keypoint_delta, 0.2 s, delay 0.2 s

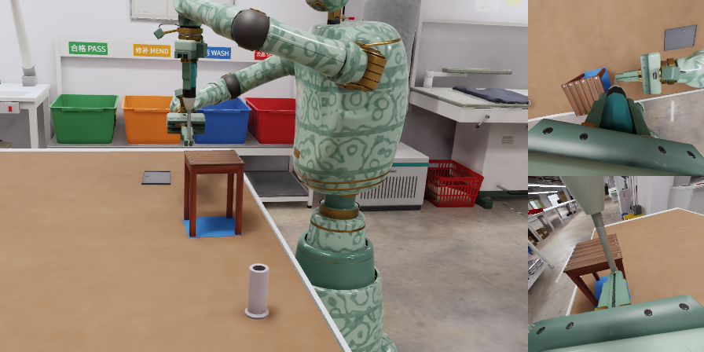R -197 379 1597, 19 35 -92, -98 -1 -21, 2. L -195 215 1584, 0 100 0, 23 0 97, 34. Base. Camera 588, 1 28 96, 100 -5 0

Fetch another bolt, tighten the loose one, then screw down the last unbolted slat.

R500499500495499499504499501 L499500502493501467508500533 B500500500
